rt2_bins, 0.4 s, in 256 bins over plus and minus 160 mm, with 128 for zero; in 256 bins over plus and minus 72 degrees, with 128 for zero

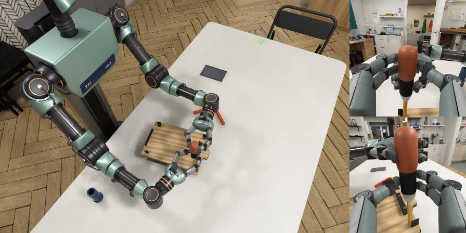R 654 -84 207, 19 98 -2, 98 -19 3, 23, tips 0 -19 144, 12 20 146, -12 20 146. L 654 -70 255, 16 -99 4, -99 -16 -2, 27, tips 0 22 145, 12 -23 145, -12 -22 146. Base. Camera 831 -444 1088, -32 46 -83, 86 51 -5

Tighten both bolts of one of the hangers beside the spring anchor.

0 128 128 123 128 128 128 238 128 128 128 128 128 128 128 128 128 127 128 122 128 128 128 229 128 128 128 128 128 128 128 128 128 128 128 128
